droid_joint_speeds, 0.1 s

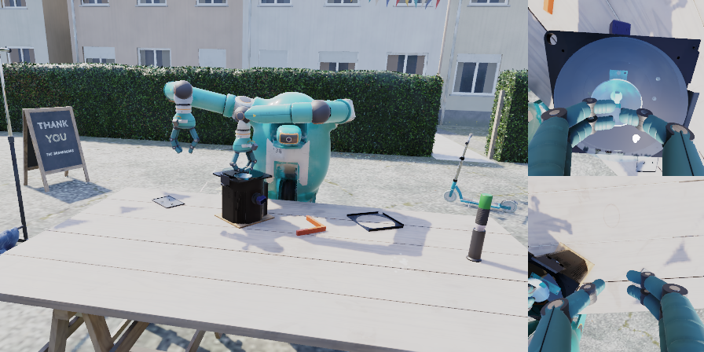R joints 77 93 -60 107 104 -93 125, 397 -390 297, 0 0 -100, -2 -100 0, 29, tips 0 -24 145, 12 23 147, -12 23 147. L joints 104 7 -78 82 95 -85 -124, 333 -163 203, 0 2 -100, 78 -63 -1, 3, tips 0 11 129, 12 -9 130, -12 -8 131. Torso joints 488. Base. Camera 1785 160 587, -95 -15 -26, -17 99 3

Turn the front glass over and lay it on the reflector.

[0.01, -0.01, 0.00, 0.00, 0.00, -0.01, 0.02, 0.77, 0.000, 0.000, 0.000, 0.000, 0.000, 0.000, 0.000, 0.000, 0.000, -0.01, -0.10, -0.04, -0.14, 0.03, -0.07, -0.02, 1.00, 0.000, 0.000, 0.000, 0.000, 0.000, 0.000, 0.000, 0.000, 0.000, 0.000, 0.000, 0.000, 0.00]
